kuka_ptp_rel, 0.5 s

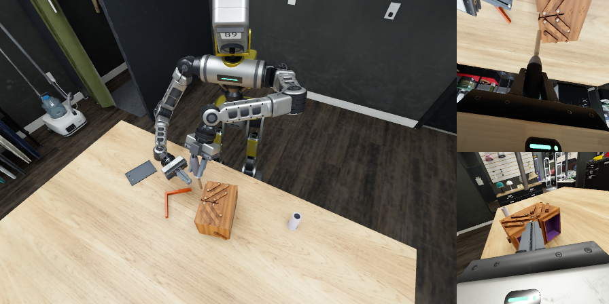R joints 21 32 -30 89 -65 37 -77, 532 -86 169, 50 86 -9, 87 -50 0, 2. L joints 109 15 -97 79 -96 68 -132, 584 -3 354, 52 -18 -83, 33 94 0, 29. Torso joints 426. Base. Camera 969 240 1000, -60 -18 -78, -25 97 -3

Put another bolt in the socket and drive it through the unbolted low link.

R: PTP_REL {A1 0.04, A2 -0.02, A3 -0.06, A4 -0.02, A5 -0.05, A6 -0.03, A7 0.04}
R: GRIP(0.0)
L: PTP_REL {A1 -0.20, A2 -8.93, A3 -0.58, A4 1.40, A5 -2.85, A6 0.83, A7 10.55}
L: GRIP(19.5)
